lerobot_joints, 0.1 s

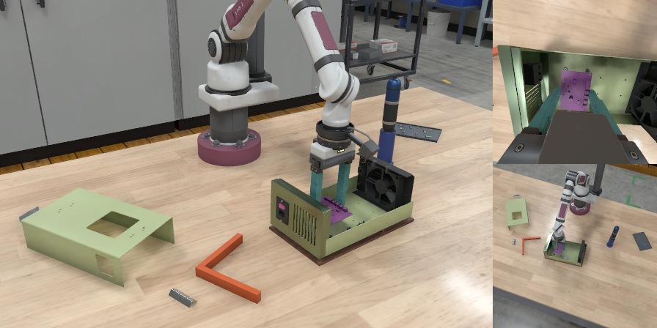R joints 1 43 94 -14 51 161, 439 -11 63, -1 -1 -100, -9 100 -1, 56. Camera 1120 -579 583, -78 44 -44, 49 87 0
{"j1.pos": 1.1, "j2.pos": 42.9, "j3.pos": 93.8, "j4.pos": -14.0, "j5.pos": 50.5, "j6.pos": 160.9, "grip.pos": 70}

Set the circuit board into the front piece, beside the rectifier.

{"j1.pos": 1.0, "j2.pos": 43.0, "j3.pos": 94.4, "j4.pos": -14.0, "j5.pos": 49.2, "j6.pos": 161.7, "grip.pos": 60}
